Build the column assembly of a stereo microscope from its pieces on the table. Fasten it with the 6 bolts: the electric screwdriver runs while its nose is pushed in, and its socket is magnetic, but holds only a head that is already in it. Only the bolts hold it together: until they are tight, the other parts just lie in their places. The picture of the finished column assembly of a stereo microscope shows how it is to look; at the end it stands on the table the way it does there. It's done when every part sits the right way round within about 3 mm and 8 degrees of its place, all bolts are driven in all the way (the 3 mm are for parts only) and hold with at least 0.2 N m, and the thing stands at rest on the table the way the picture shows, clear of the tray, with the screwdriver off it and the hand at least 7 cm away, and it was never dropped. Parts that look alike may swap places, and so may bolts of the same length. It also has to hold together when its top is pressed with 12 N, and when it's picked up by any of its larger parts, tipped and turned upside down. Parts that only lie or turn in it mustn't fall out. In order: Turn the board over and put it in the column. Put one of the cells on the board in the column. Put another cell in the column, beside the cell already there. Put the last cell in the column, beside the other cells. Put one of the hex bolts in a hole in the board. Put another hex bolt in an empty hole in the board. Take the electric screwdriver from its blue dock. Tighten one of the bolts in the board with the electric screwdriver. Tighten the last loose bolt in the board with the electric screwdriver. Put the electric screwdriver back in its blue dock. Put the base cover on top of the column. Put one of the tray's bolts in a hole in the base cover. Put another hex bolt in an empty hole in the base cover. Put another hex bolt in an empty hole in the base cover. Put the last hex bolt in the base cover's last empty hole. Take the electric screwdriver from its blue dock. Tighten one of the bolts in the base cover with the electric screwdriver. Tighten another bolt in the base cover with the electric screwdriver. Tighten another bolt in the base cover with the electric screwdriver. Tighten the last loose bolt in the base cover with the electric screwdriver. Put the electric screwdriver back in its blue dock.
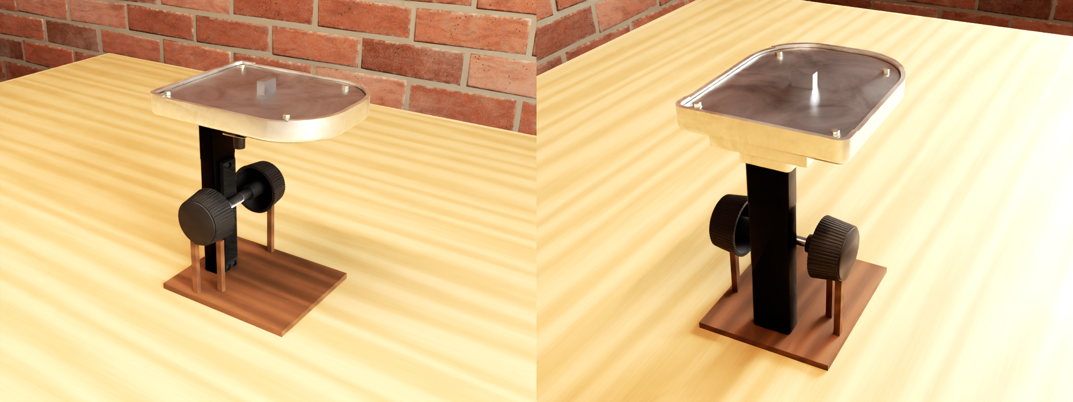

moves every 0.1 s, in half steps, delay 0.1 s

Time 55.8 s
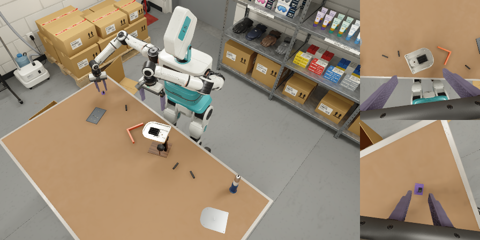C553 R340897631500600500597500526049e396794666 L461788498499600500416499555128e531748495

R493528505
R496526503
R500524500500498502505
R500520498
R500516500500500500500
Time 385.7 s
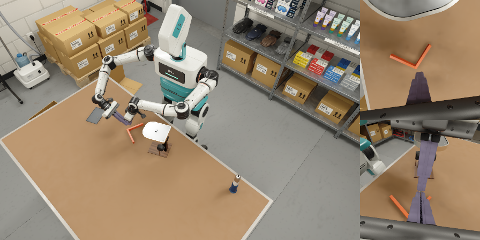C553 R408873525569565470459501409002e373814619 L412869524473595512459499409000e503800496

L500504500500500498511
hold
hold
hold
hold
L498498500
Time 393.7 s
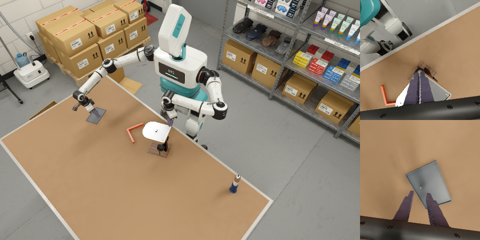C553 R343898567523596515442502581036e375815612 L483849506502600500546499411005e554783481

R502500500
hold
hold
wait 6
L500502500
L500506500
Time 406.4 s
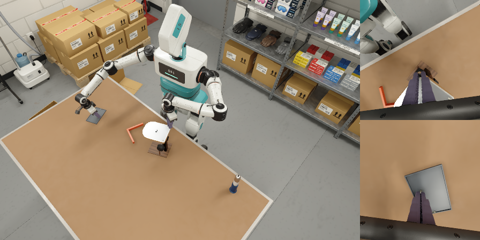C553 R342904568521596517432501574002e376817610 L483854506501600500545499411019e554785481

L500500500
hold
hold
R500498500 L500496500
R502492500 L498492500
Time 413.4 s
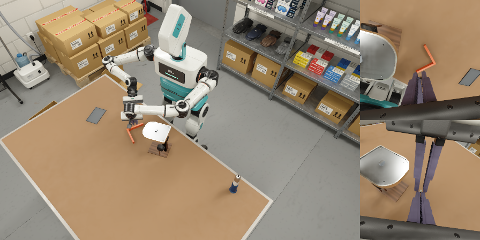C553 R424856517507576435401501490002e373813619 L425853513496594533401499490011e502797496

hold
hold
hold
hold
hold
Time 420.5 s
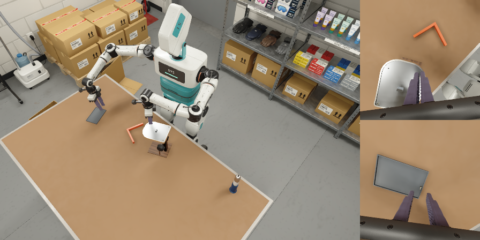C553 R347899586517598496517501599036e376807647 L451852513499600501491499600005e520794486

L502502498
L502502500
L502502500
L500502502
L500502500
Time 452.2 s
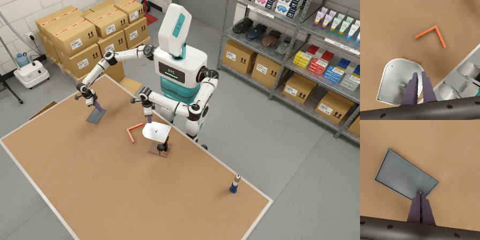C553 R345902583527596501489502599002e374814634 L449847512499600504479496598000e519791486

R525458480490488502500 L471496495512448498500
R539458467484480503500 L467496493514440498500
R554460455478472503500 L465494493514438496500
R568462443474466504500 L467494493513438494500
R575464439471464507500 L466494491515438492500
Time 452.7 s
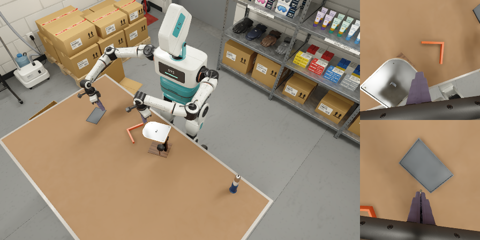C553 R357891572524597491467516593002e375809642 L440846511498599515431488571000e514792489

R577464437471462509500 L466494491515436492500
R577462437471462511500 L464496491515438490500
R577462437471462511500 L462496490514438488500
R577464439472462513500e499488506 L464498491514440486500
R579462439472462515500 L467500495514446486500
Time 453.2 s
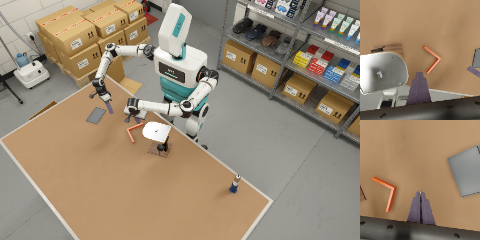C553 R378881555519594473435533568002e375806646 L430844508497596528402492518000e506792493

R577458439472464517500 L471508498510456488500
R575460439473464519500 L478514501507466491500
R573460440473464521500 L486522504505480495500
R575460439473464522500 L493526505502490498500
R577462437473466522500 L497522507500496500500
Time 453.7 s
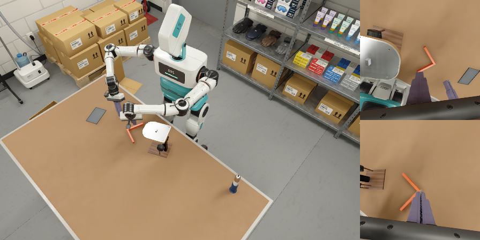C553 R398870539513589456410530533002e374807642 L425849509496594534400500490000e501795497

R577460437475466524500 L497512505
R577460439476466526500 L498506500
R576460441476468526500
R567466449477472524500e499510439
R554470457481476521500
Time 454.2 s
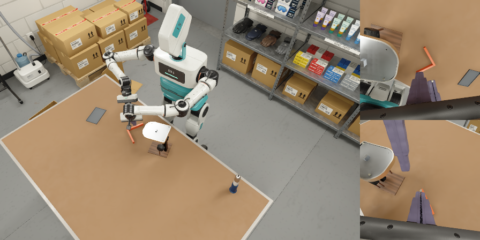C553 R418859522509580440401510499002e373812626 L425851509496594533401499490000e501796497

R538478470488484516500
R525486480494490511500
R513494490495494505500
hold
hold
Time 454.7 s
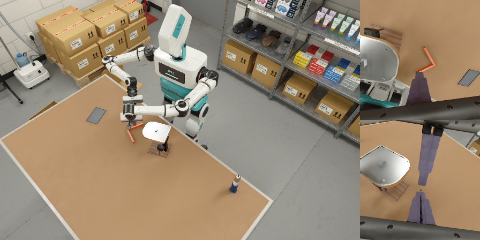C553 R424856517508576436401501489002e373813619 L425851509496594533401499490000e501796497

hold
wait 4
L500500502
hold
L499500504
L499500508
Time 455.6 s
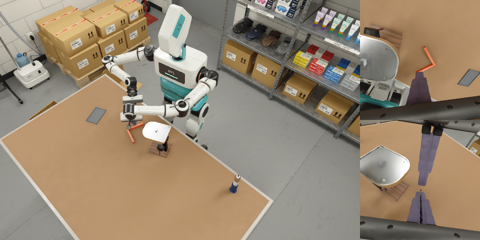C553 R424856517508576436401501489002e373813619 L425851510496594533401499490000e501796497

L500502512
L500502512
L500502510
L499502508
L501504506
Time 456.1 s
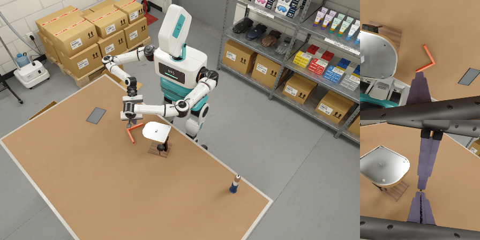C553 R424856517508576436401501489002e373813619 L425851512496594533401499490000e502797497

L501504504
L500504502
hold
L500502500
L500504500
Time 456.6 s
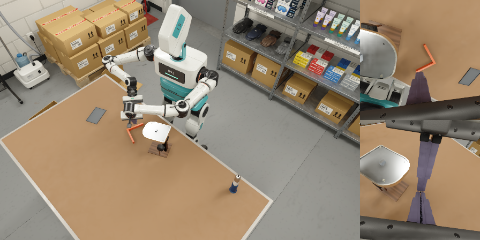C553 R424856517508576436401501489002e373813619 L425852513496594533401499490000e502797496

hold
hold
hold
L500502502
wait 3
L500502500500500500514
L500502500500500500511
hold
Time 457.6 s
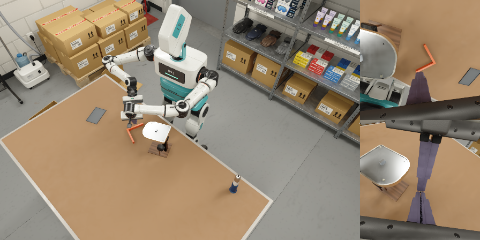C553 R424856517508576436401501489002e373813619 L425852513496594534401499490000e502797496

hold
hold
hold
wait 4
L500498500500500500489
hold
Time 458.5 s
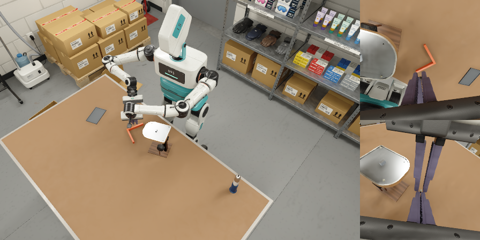C553 R424856517508576436401501489002e373813619 L425852513496594534401499490011e502797496

hold
hold
hold
hold
hold
hold
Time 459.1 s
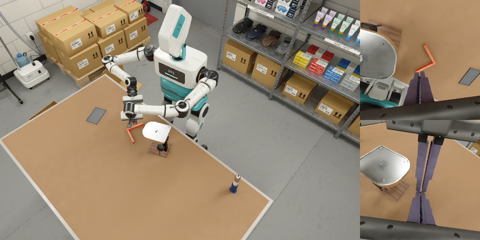C553 R424856517508576436401501489002e373813619 L425852513496594533401499490005e502797496

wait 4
R498500500500502502515
R498500500500502502510
hold
hold
R500500502 L498498498
R501500506 L498494498
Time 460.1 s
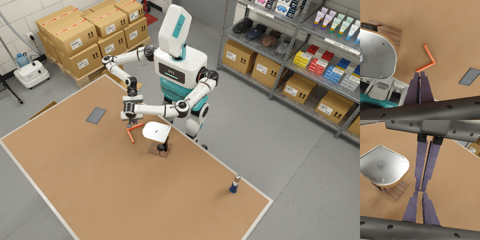C553 R424856517507576436401500490012e373813619 L425852513496594534401499490005e502797497

R498500512502500500500 L501488496498502500500
R497498521 L506482489496506503500
R494498527508500499500 L516474475492514503500
R490498536516500499500 L527466463487524506500
R482498539527500502500 L539466451479538507500
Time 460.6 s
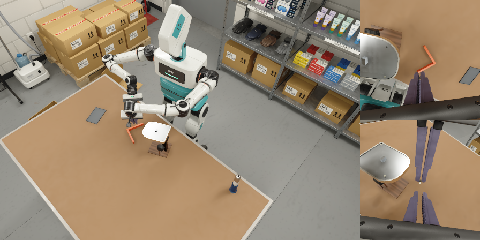C553 R423856523507579439401501490012e373810623 L427847509496595530400497498005e504793495

R476496542539502504500 L551472437473548506500
R470496543549502504500 L556486432471552507500
R466496544556502505500 L555504437472552504500
R470494543554504506500 L544520448478544499500
R474492539547504505500 L533528462484530499500
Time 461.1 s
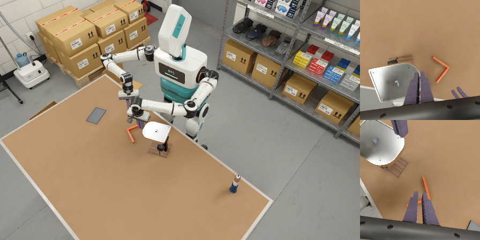C553 R416854535504597475400502492012e373803611 L441843493498600506410495543005e516789488

R478492530537502502500 L519528477489518498500
R485494521525500502500 L508522489496508499500
R492498511515500504500 L503512495498502500500
R497500505
L500500500500500500500
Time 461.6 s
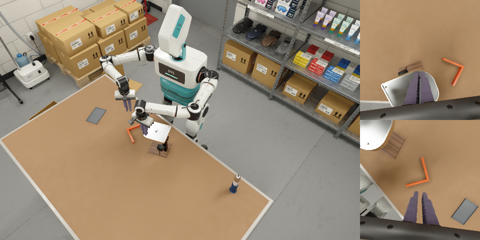C553 R411853541501600500400501494012e374801604 L444849488499600500416499554005e519791486

hold
hold
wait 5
L500502500
L500504502
L500508502
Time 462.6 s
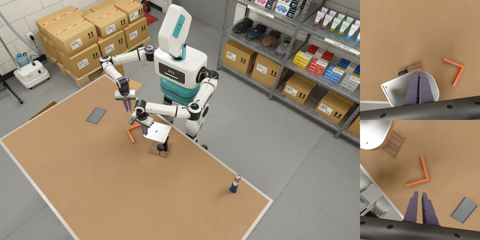C553 R411853541501600500400501494012e374801603 L444849489499600500416499554005e519791486

L498510500
L498510500
L498508500
L500506500
L500504500
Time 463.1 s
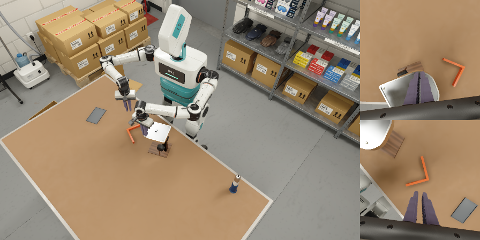C553 R411853541501600500400501494012e374801603 L444851489499600500416499554005e519792487

hold
L500502500
hold
L502502500
hold
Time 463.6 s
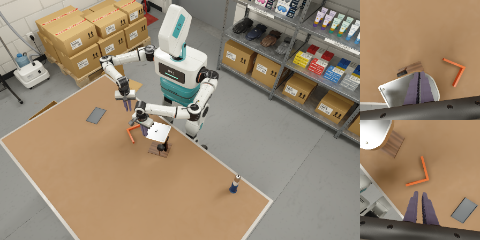C553 R411853541501600500400501494012e374801603 L444852489499600500416499554005e519792486

L500502502
hold
L498502502
L498502500
hold
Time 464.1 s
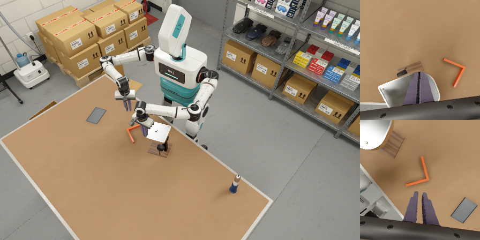C553 R411853541501600500400501494012e374801603 L444852489499600500416499554005e519793486

L500500500
hold
hold
hold
hold
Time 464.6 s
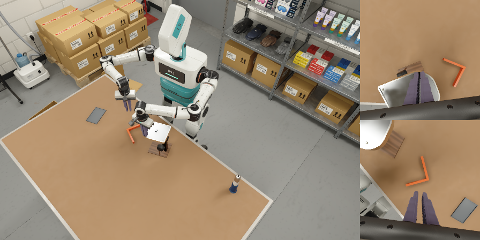C553 R411853541501600500400501494012e374801603 L444853489499600500416499554005e519793486

hold
hold
L500502500
hold
L500504500
hold
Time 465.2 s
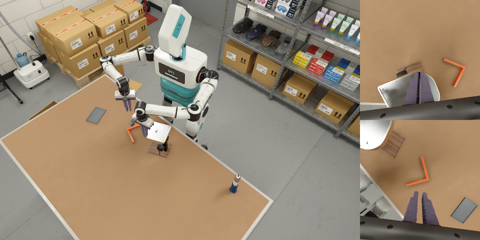C553 R411853541501600500400501494012e374801603 L444853489499600500416499554005e519793486

hold
hold
L500502500
hold
hold
L500502500
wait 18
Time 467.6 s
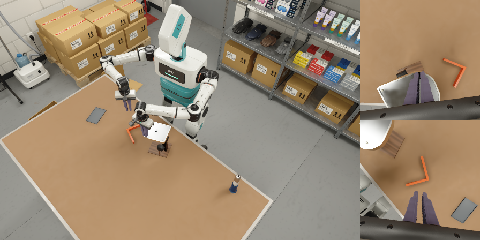C553 R411853541501600500400501494012e374801603 L444853489499600500416499554005e519793486

hold
hold
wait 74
L500502498500500500514
L500502498500500500507
hold
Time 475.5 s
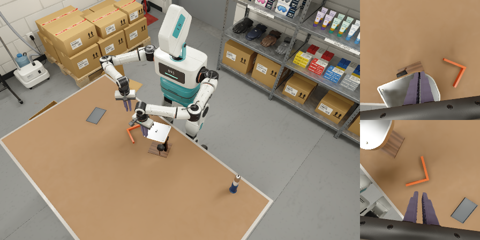C553 R411853541501600500400501494012e374801603 L444853489499600500416499554005e519793486

hold
hold
hold
L500496502
L500492500
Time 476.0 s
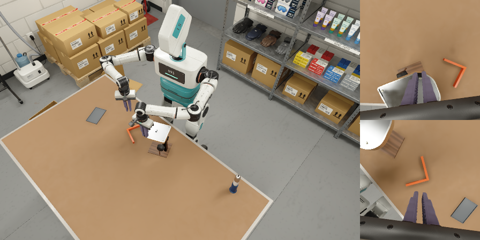C553 R411853541501600500400501494012e374801603 L444854489499600500416499554012e519793486

L500486500e502486500
L502482500
L512480496500496500540
L525480490500490500540
L541482479500484500540
